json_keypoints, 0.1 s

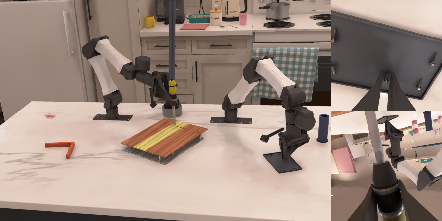R 226 49 937, 43 88 -18, -90 44 1, 32. L 445 530 779, -4 8 -100, -90 -43 0, 11. Camera 2036 417 1634, -90 -20 -38, -19 98 -6
{"right": {"points": [174.2, -57.3, 958.9, 249.0, 37.5, 937.0, 202.4, 60.2, 937.5]}, "left": {"points": [449.7, 520.2, 898.5, 430.8, 523.3, 779.0, 458.9, 536.7, 779.0]}}

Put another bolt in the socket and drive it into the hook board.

{"right": {"points": [174.3, -57.4, 958.9, 247.1, 38.4, 936.9, 204.5, 59.2, 937.4]}, "left": {"points": [449.4, 519.8, 895.1, 430.3, 522.8, 775.6, 458.4, 536.2, 775.5]}}
